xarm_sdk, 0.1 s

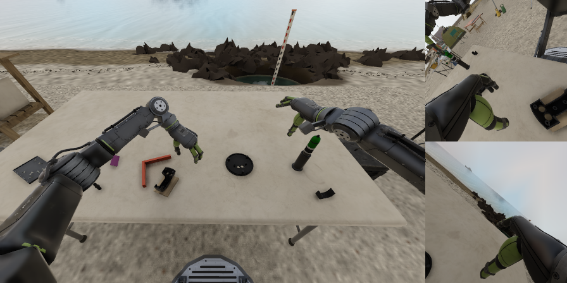R 562 -272 241, 48 13 -87, 84 22 50, 96, tips 15 -12 123, 21 106 124, 4 106 125, -13 107 122, -28 104 102. L 500 102 99, 0 0 -100, 40 92 0, 71, tips 15 -4 124, 24 -90 126, 6 -90 125, -10 -40 66, -22 -39 60. Base. Head 0 45. Camera 104 -2 582, 70 0 -71, 0 -100 0
right.set_servo_cartesian([562.0, -271.8, 241.2, 150.0, -0.2, 104.7])
right.set_gripper_position(850)
right.move_thumb(15.0, -12.0, 123.1)
right.move_index(21.1, 105.7, 124.2)
right.move_middle(4.0, 106.3, 125.3)
right.move_ring(-12.5, 106.8, 121.6)
right.move_little(-28.2, 104.4, 102.2)
left.set_servo_cartesian([499.9, 102.4, 99.5, -179.9, 0.0, 156.2])
left.set_gripper_position(632)
left.move_thumb(15.0, -3.6, 124.5)
left.move_index(24.1, -89.8, 125.7)
left.move_middle(6.1, -90.1, 125.4)
left.move_ring(-9.6, -39.8, 65.7)
left.move_little(-21.5, -38.6, 59.6)
base.move(0.0, 0.0, 0.0)
head.move(0.0, 45.0)

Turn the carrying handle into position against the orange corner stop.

right.set_servo_cartesian([561.8, -271.6, 241.4, 150.0, -0.1, 104.7])
right.move_thumb(14.9, -11.9, 123.1)
right.move_index(21.1, 105.6, 124.2)
right.move_middle(3.9, 106.2, 125.3)
right.move_ring(-12.6, 106.7, 121.6)
right.move_little(-28.2, 104.3, 102.2)
left.set_servo_cartesian([485.9, 126.5, 104.5, -180.0, -0.1, 157.2])
left.set_gripper_position(635)
left.move_thumb(14.5, -3.1, 124.7)
left.move_index(24.2, -89.8, 125.7)
left.move_middle(6.1, -90.9, 125.3)
left.move_ring(-9.6, -39.8, 65.8)
left.move_little(-21.3, -38.6, 59.7)
